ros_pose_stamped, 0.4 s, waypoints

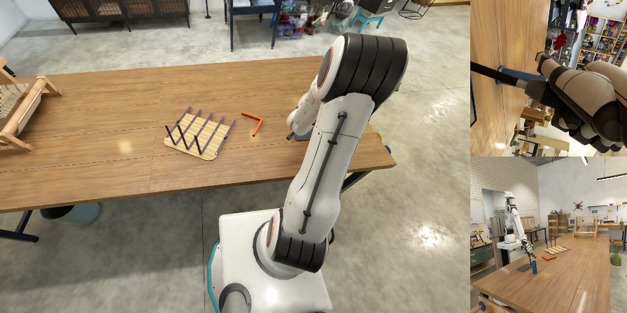R 634 -355 139, 15 -88 -46, 99 13 8, 0, tips 92 136 113, 31 50 90, 8 53 78, -17 55 72, -41 64 74. Base. Camera 10 147 789, 53 -6 -85, -12 -99 0
pose: {position: {x: 0.6343, y: -0.3549, z: 0.1394}, orientation: {x: 0.579, y: 0.627, z: -0.318, w: 0.414}}
gripper: {position: 0.0000}
thumb: {thumb_x: 0.0920, thumb_y: 0.1358, thumb_z: 0.1125}
index: {index_x: 0.0308, index_y: 0.0502, index_z: 0.0904}
middle: {middle_x: 0.0075, middle_y: 0.0530, middle_z: 0.0778}
ring: {ring_x: -0.0169, ring_y: 0.0554, ring_z: 0.0723}
little: {little_x: -0.0413, little_y: 0.0638, little_z: 0.0744}
base: {forward: 0.0000, left: 0.0000, turn_left: 0.000}

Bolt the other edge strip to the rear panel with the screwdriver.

pose: {position: {x: 0.6301, y: -0.4094, z: 0.0849}, orientation: {x: 0.667, y: 0.672, z: -0.140, w: 0.290}}
thumb: {thumb_x: 0.0917, thumb_y: 0.1364, thumb_z: 0.1125}
index: {index_x: 0.0309, index_y: 0.0506, index_z: 0.0877}
middle: {middle_x: 0.0071, middle_y: 0.0550, middle_z: 0.0775}
ring: {ring_x: -0.0169, ring_y: 0.0566, ring_z: 0.0714}
little: {little_x: -0.0413, little_y: 0.0640, little_z: 0.0742}
base: {forward: -0.0001, left: -0.0001, turn_left: 0.000}
